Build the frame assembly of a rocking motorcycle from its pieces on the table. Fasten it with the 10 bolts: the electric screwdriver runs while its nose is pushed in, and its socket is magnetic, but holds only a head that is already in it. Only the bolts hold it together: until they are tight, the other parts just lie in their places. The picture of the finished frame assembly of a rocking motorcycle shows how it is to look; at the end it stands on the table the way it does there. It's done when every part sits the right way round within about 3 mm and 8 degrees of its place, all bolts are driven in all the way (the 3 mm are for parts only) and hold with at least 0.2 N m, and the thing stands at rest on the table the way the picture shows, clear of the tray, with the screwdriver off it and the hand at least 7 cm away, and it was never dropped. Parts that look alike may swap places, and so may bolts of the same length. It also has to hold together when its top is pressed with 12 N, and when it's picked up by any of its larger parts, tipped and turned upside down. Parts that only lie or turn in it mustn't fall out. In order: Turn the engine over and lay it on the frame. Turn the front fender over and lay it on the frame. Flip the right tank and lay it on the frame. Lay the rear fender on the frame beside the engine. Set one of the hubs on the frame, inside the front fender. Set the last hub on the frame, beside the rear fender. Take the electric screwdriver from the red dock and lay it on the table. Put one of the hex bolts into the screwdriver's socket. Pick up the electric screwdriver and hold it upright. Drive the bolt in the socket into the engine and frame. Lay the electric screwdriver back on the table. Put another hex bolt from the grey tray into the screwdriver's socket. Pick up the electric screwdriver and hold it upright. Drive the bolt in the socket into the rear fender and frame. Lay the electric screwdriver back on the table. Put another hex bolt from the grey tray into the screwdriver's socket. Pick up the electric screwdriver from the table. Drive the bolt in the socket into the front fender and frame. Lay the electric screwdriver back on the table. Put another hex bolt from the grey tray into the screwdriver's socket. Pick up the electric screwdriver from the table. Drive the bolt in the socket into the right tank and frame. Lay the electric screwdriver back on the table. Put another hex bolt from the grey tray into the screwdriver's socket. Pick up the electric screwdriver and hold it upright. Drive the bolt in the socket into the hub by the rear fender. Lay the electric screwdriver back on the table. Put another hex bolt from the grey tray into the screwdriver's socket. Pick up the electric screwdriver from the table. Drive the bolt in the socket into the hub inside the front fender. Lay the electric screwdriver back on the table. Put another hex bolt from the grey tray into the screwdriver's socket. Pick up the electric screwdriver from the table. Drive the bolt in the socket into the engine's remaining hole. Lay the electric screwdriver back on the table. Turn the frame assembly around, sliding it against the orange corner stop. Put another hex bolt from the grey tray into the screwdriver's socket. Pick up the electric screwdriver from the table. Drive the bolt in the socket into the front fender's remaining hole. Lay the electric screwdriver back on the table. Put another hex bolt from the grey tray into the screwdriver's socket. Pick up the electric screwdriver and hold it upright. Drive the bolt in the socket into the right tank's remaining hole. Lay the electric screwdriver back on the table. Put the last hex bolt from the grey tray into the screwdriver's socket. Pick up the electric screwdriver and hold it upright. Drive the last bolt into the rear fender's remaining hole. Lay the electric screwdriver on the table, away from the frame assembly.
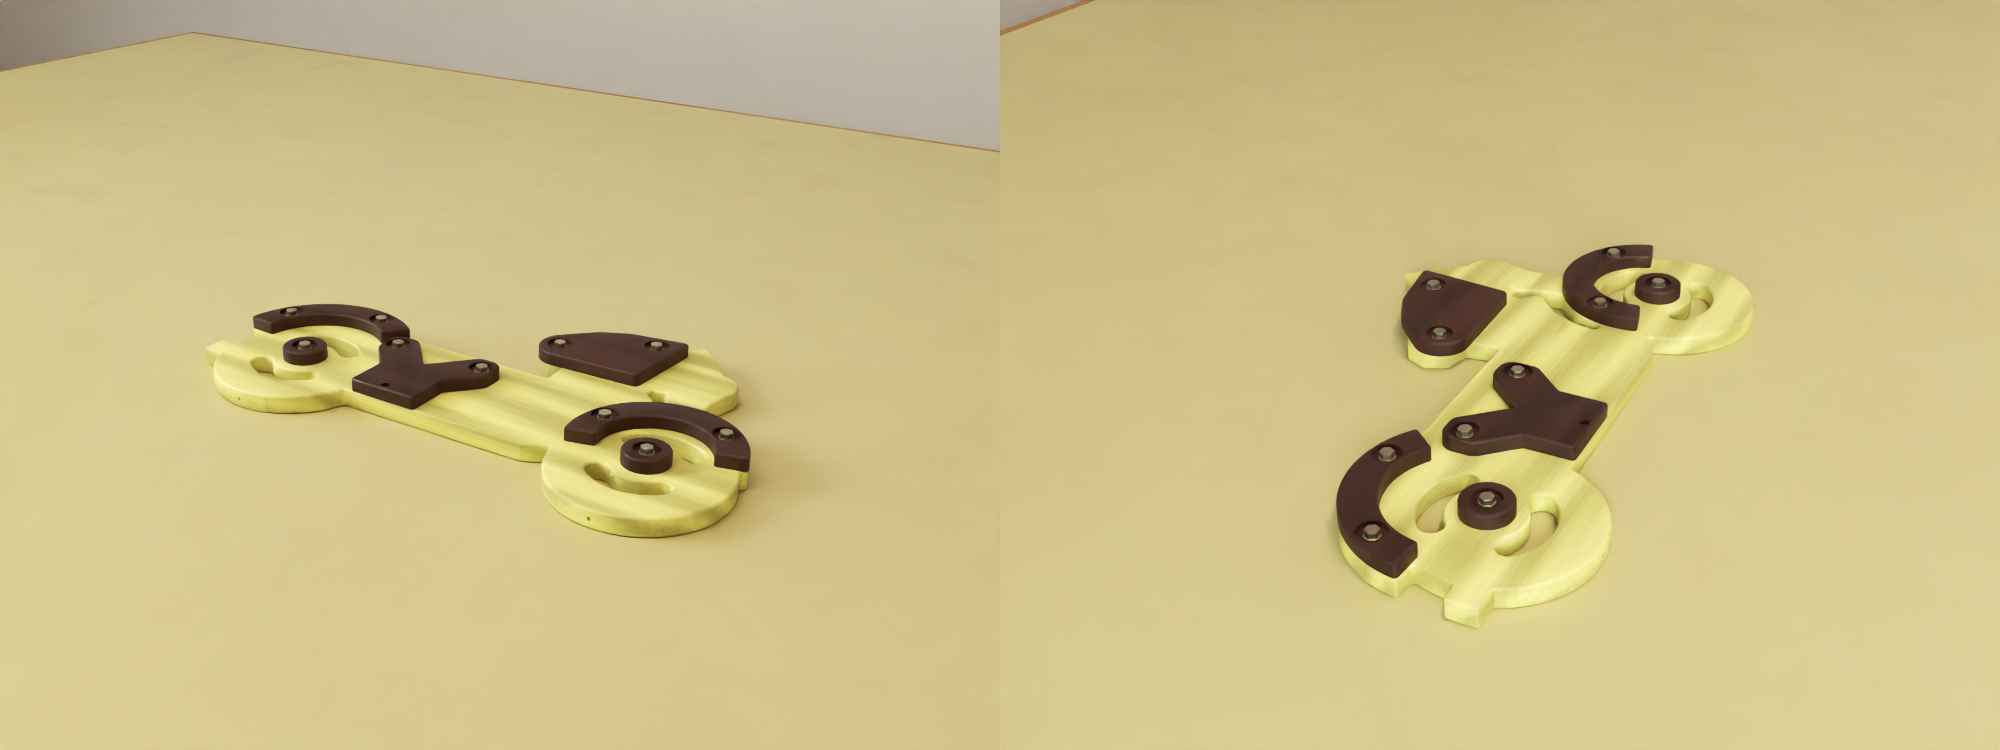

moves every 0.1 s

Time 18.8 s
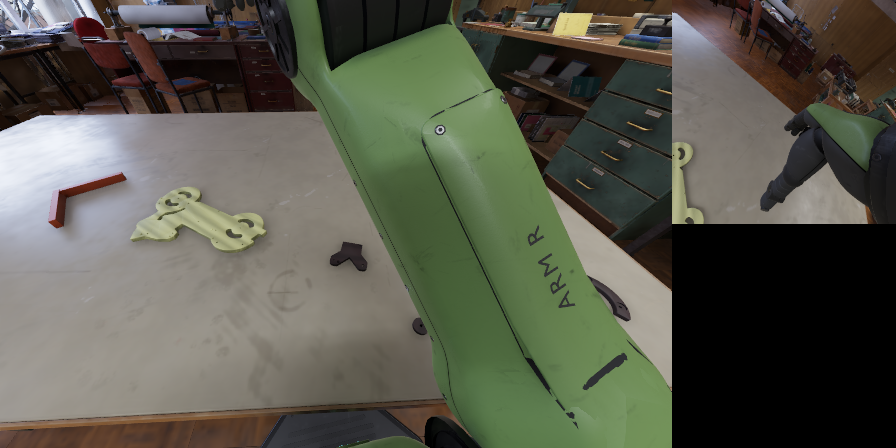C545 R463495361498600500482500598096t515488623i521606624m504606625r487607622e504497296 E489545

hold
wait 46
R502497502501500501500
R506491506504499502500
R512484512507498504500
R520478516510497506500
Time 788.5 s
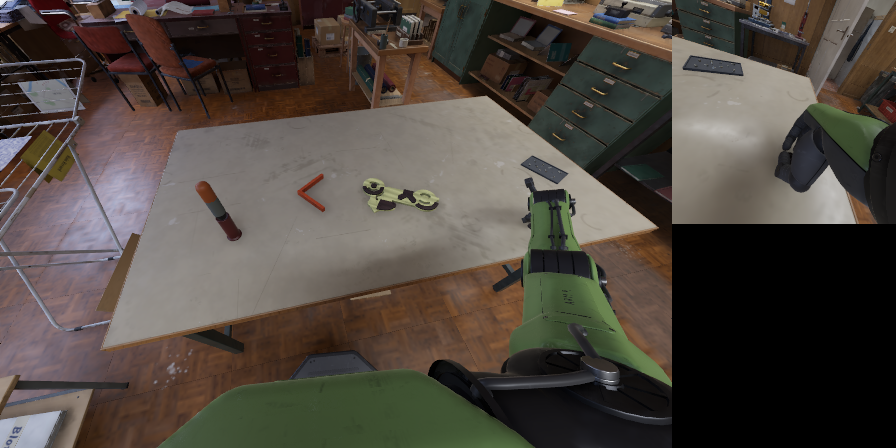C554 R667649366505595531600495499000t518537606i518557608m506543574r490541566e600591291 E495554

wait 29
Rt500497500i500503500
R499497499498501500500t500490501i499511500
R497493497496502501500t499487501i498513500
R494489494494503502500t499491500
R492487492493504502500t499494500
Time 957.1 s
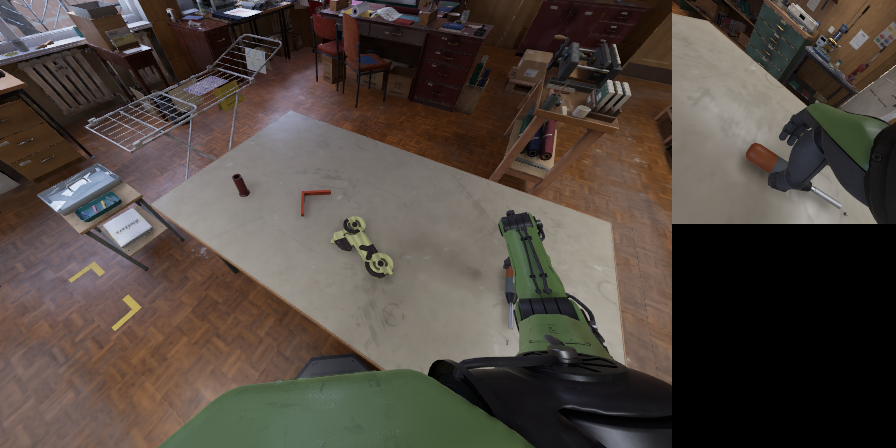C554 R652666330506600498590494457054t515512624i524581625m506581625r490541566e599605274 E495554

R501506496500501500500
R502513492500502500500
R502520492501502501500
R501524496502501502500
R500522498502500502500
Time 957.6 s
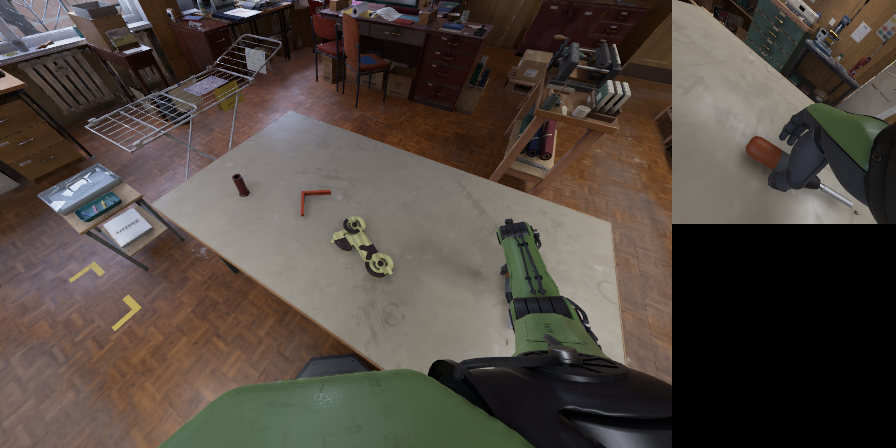C554 R652675327503600499589497454054t515512624i524581625m506581625r490541566e598606275 E495554

R500516499502500501500
R500509500
R500503500501500500500
hold
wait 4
R500500500t500506500i500495500m500495500
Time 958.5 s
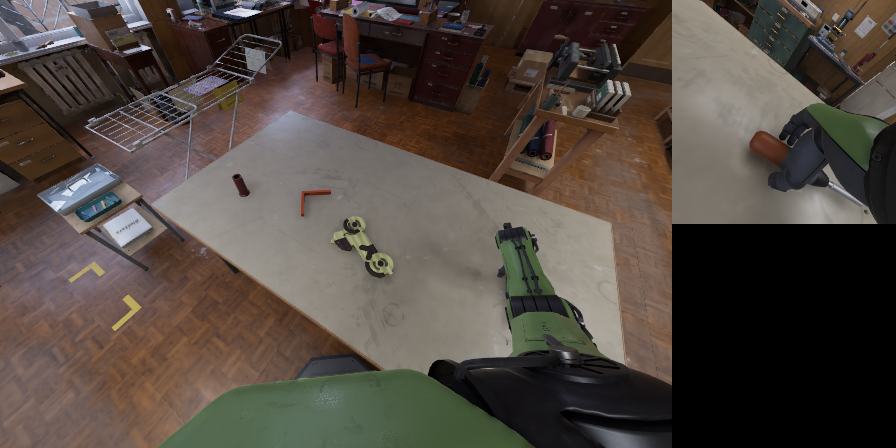C554 R653678327503600501589498454054t515512624i524581625m506581625r490541566e597607275 E495554

hold
Ri500495500m500495500
Rt500504500i500495500m500495500
Rt500504500i500495500m500495500
Rt500504500i500495500m500495500
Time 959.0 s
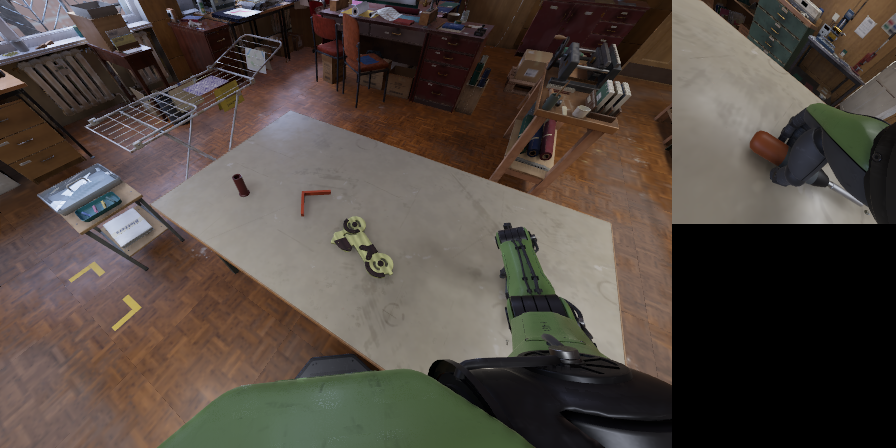C554 R653678327503600501589498454038t515520624i524573626m506573625r490541566e596606276 E495554

Rt500504500i500495500m500495500
Rt500504500i500494500m500501500
Rt500499500i500494500
Rt500506499i500497499m500497499
Rt501518496i499492498m500490498r500500497
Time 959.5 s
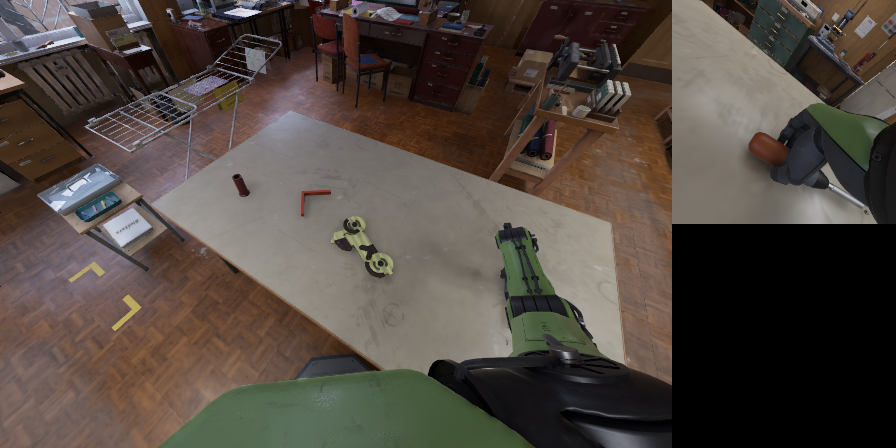C554 R653678327503600501589498454032t515522625i524568626m506570625r490541566e597606276 E495554

Rt503529491i498488496m500485495
Rt503530490i498485496r500500497
Rt503530490i498484495m499486495r500500497
Rt503529490m499485495r500500497
Rr500500497
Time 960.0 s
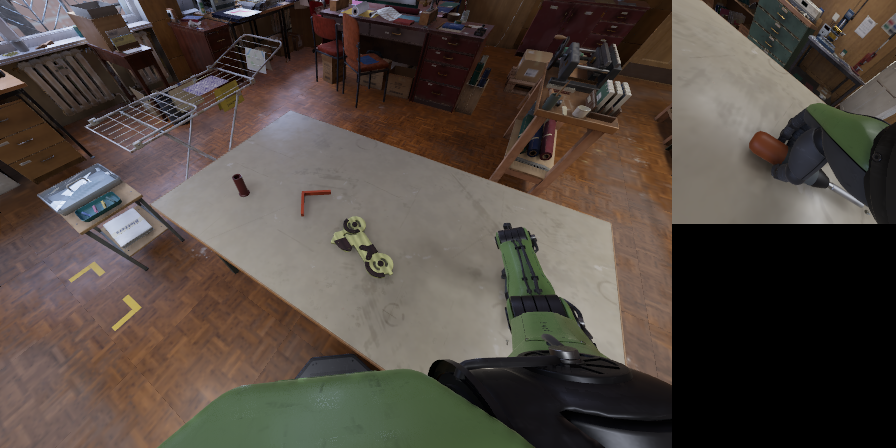C554 R653678327503600501589498454029t515525624i524568625m506568625r490541561e596607275 E495554

Rr500500497
hold
Rr500501497
hold
hold
Rr500501499
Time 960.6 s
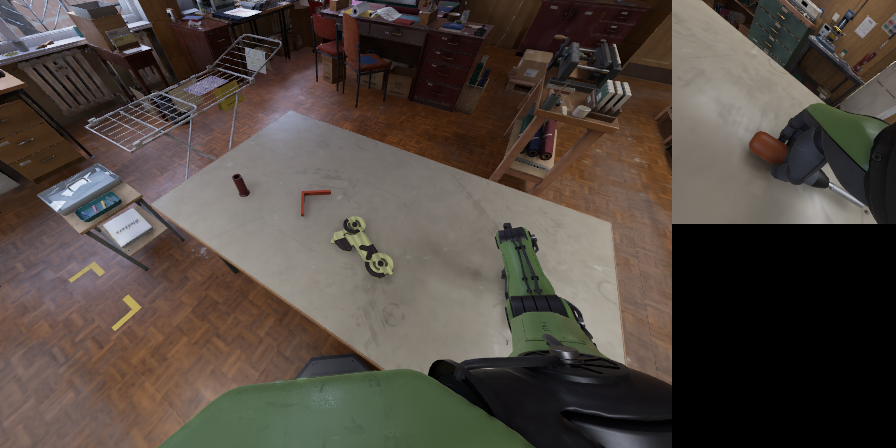C554 R653678327503600501589498454029t515525624i524568625m506568625r490542556e596607275 E495554

hold
Rr500501499
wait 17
Rm499485494
hold
hold
hold
hold
hold
hold
hold
hold
hold
Rm500485494
hold
hold
R502492501499500499500
R505481502499500498500
R513470507502500496500
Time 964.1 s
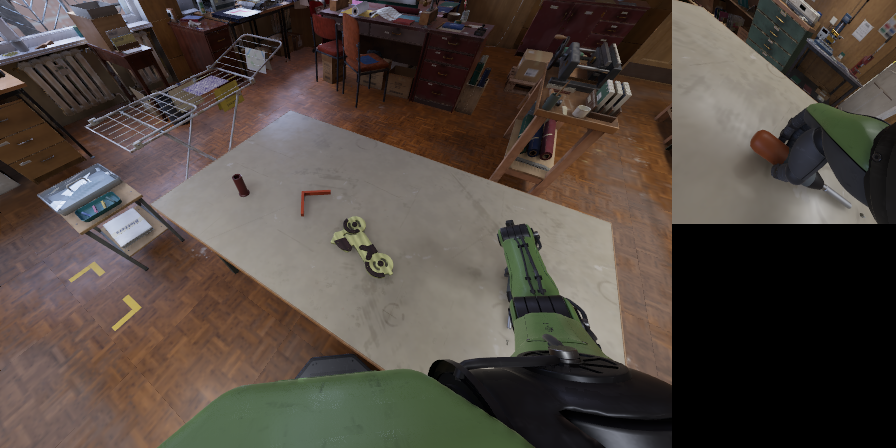C554 R654674327505600500589496454029t515524624i524568625m506568625r490543556e597606275 E495554

R522467513506500494500
R527469518510497492500
R526473522513495492500
R521476524514493492500
R514476526515492492500
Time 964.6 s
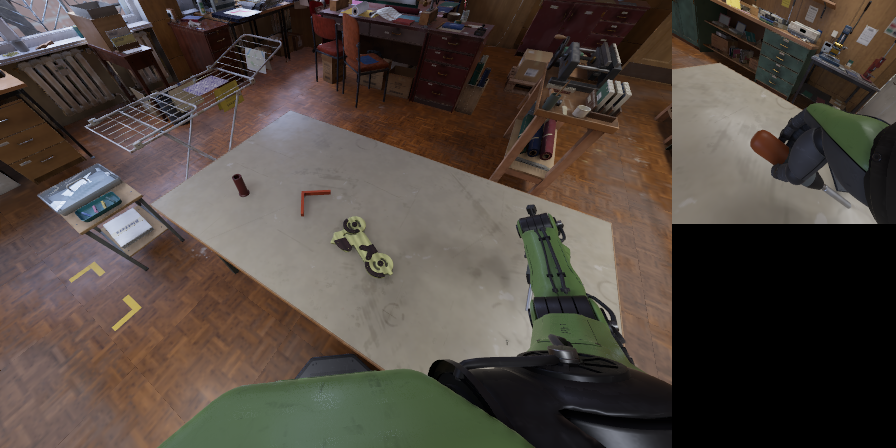C554 R667659339517596522591493460029t515524624i524568625m506568625r490543556e603601273 E495554

R508477525515491493500
R502479525514489493500
R496482523513488494500
R491484520512487495500
R487487516510485495500
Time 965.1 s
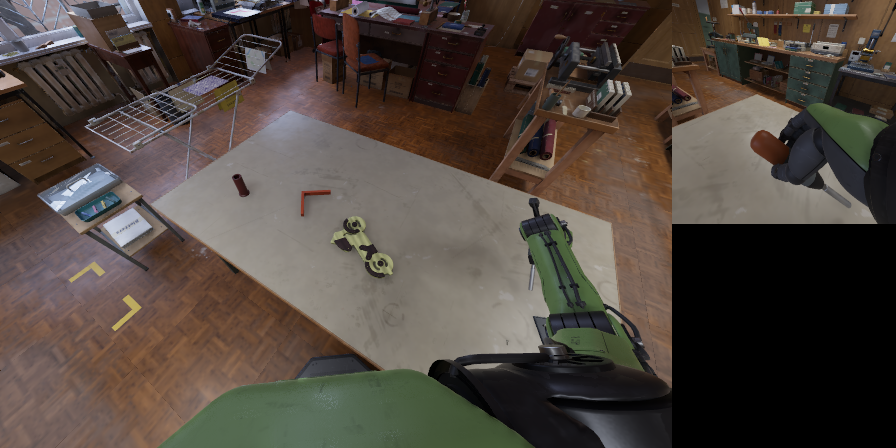C554 R666650351520585548597490478029t515524624i524568625m506568625r490543556e607601266 E495554

R484489511508484495500
R482491507507484496500
R482492505507483496500
R482493503507482497500
R481494500506482498500
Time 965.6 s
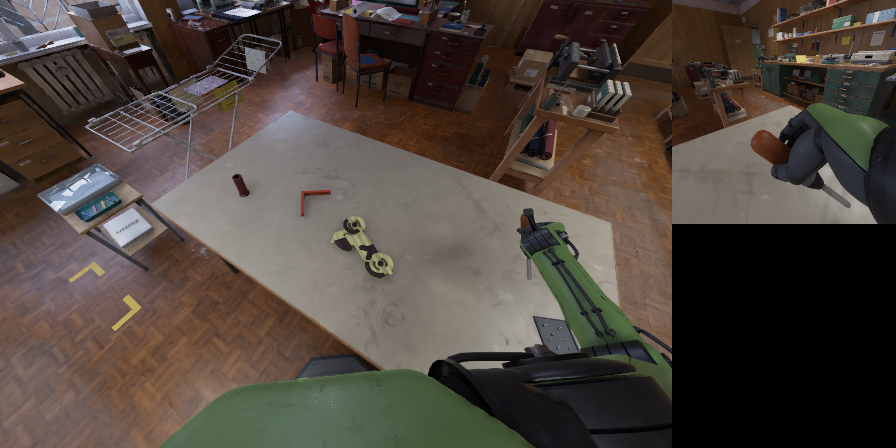C554 R657645355508577563598484507029t515524624i524567625m506568625r490543556e613598254 E495554

R480495499505483499500
R481495498505482500500
R482496497505482502500t504529490
R484496495505483504500
R487495494505483505500
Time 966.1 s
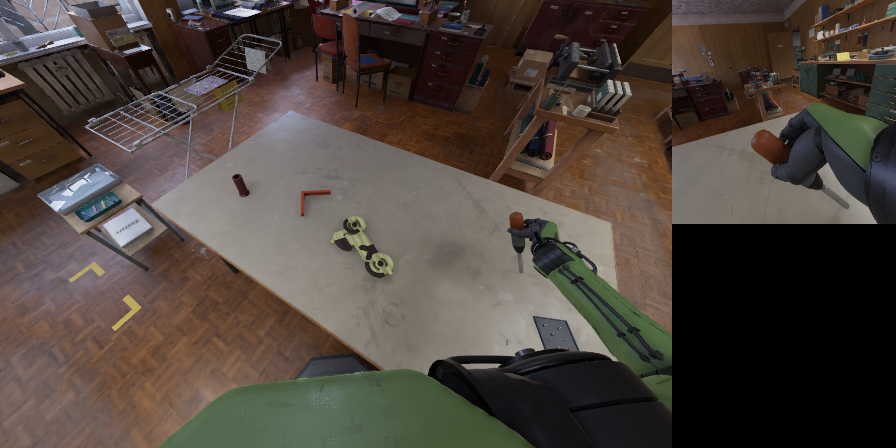C554 R647643354485571569592485536028t515524624i524567625m506568625r490543556e619590245 E495554

R489494494504483506500
R492493493505484508500
R494492493505486510500
R497490492505487512500
R499489492506488513500
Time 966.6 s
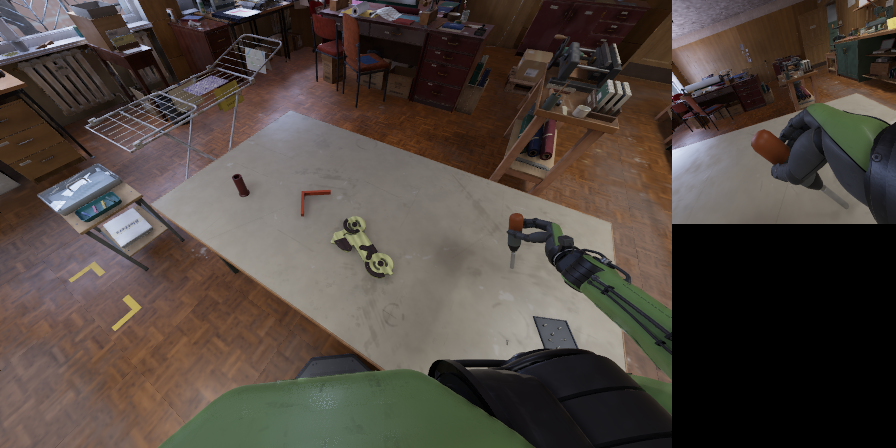C554 R643639350455559567581496558028t515524624i524567625m506568625r490543556e623581243 E495554

R500489491507489513500
R500489492508491513500m499485493
R496490492509492513500
R491492493510492513500
R485493492510491513500
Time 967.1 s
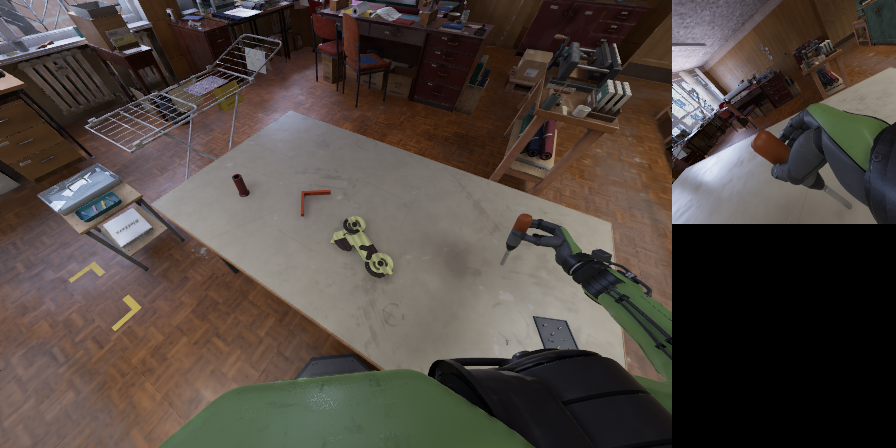C554 R641634346432535565570504571028t515524624i524567625m506568625r490543556e622584244 E495554

R480495489510490513500
R477497486509489512500
R475498483508488512500
R474499479507488512500
R473502474506488513500
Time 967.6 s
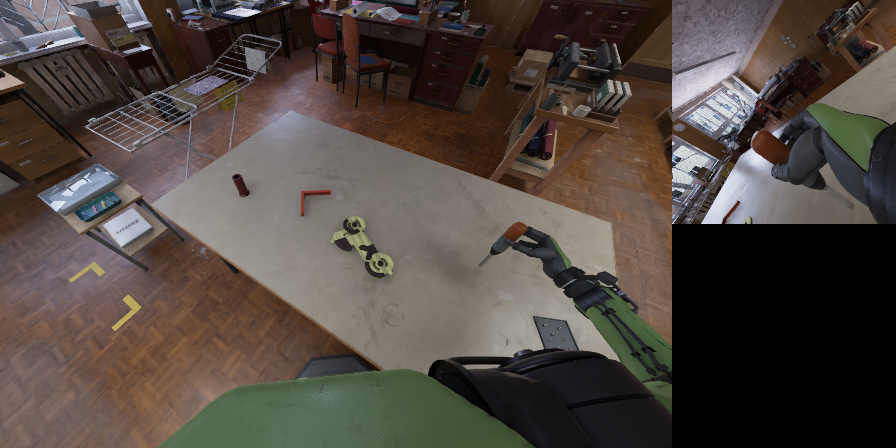C554 R628633337415509552553507585028t515524624i524567625m506568624r490543556e618591243 E495554

R475509472505490512500
R478518472503495511500
R483521479502499508500
R489519486501501504500
R494511494m500486494
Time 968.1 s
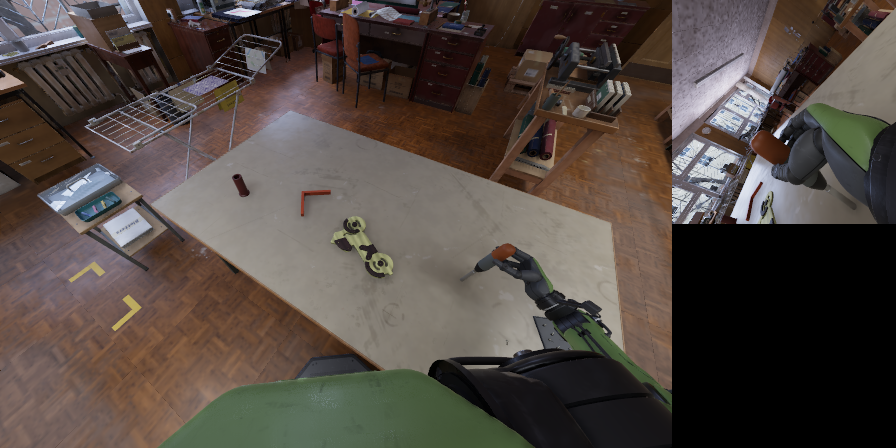C554 R620641326412494548547510588028t515524624i524567625m506568624r490543556e612600239 E495554

R498505497500501500500
Rt503529490
hold
hold
hold
hold
hold
hold
hold
hold
hold
hold
hold
Rt502529490
hold
hold
hold
hold
hold
hold
Ri498486496
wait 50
Rt501529490
hold
hold
hold
hold
hold
hold
hold
Rt502529490
hold
hold
hold
hold
Rm499486495
hold
hold
hold
hold
hold
hold
hold
hold
hold
hold
hold
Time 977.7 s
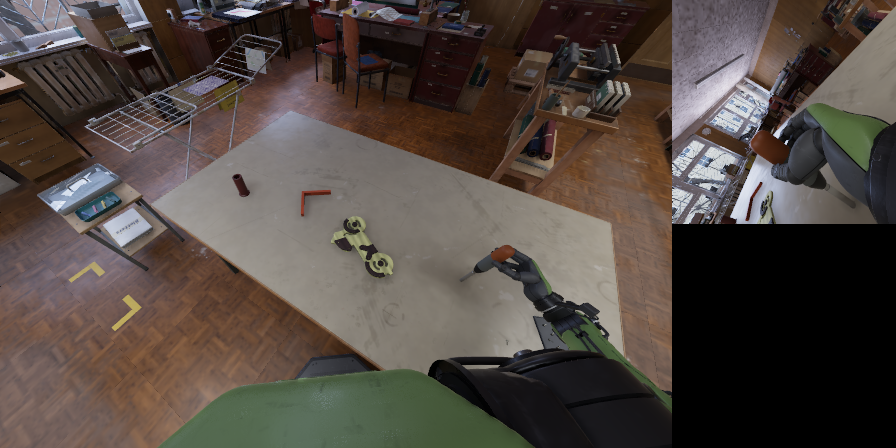C554 R620642326412494548547510588028t515525624i524567625m506568625r490543556e612601239 E495554

hold
hold
hold
hold
hold
hold
hold
hold
hold
hold
hold
hold
Rt501529490
hold
hold
hold
hold
hold
hold
hold
hold
hold
hold
hold
hold
hold
hold
hold
hold
hold
hold
Rm500485494
hold
hold
Rm499486494
hold
hold
Rt502529490
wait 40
Rt503529490
hold
hold
hold
hold
hold
hold
hold
hold
hold
hold
hold
hold
hold
R500495500500499500500
R500487501500496501500
R500477501502493500500
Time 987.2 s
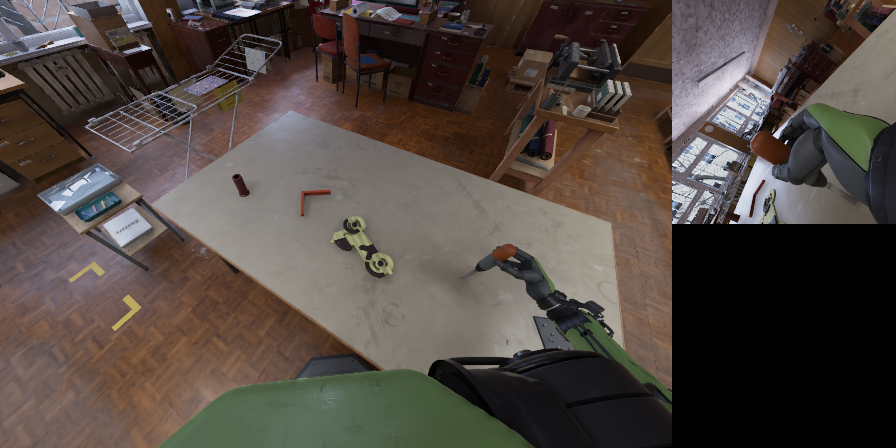C554 R620639326411493545544510589028t514525624i524567625m507568624r490543556e613599239 E495554

R499470500504491498500m499485494
R499465500506489497500
R500463500507489496500
R500466501507490496500
R500471501506492496500
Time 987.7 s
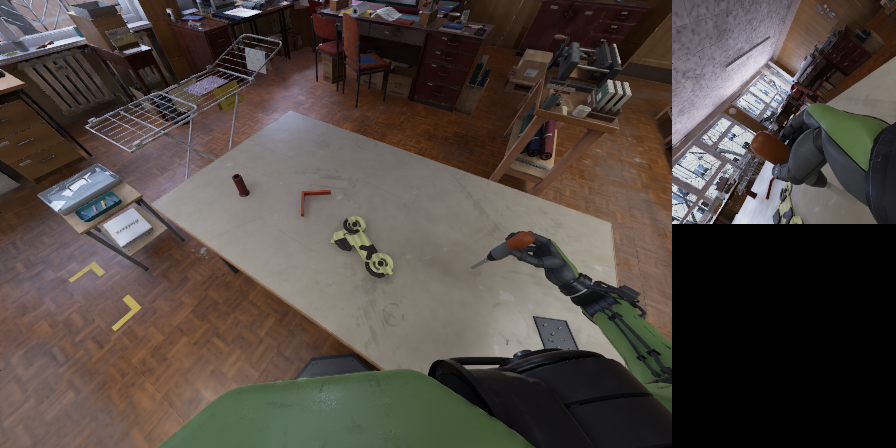C554 R620622326404495527527498596028t514525624i524567625m506568624r490543556e619591242 E495554

R499481500504494498500t505529490
R499491500
hold
R500499500
hold
